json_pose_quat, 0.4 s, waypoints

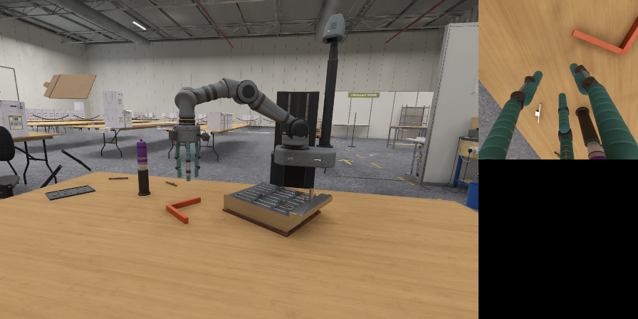R 465 -429 845, 1 0 -100, 91 42 1, 62. Base. Camera 1294 -61 1086, -96 -19 -19, -20 98 2
{"arm": {"position": [0.465, -0.429, 0.845], "rotation": [0.003, 0.537, 0.843, 0.004], "gripper": 0.062}, "base": [0.000, 0.000, 0.000]}

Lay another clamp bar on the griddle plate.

{"arm": {"position": [0.439, -0.455, 0.840], "rotation": [0.002, 0.337, 0.941, 0.001]}}
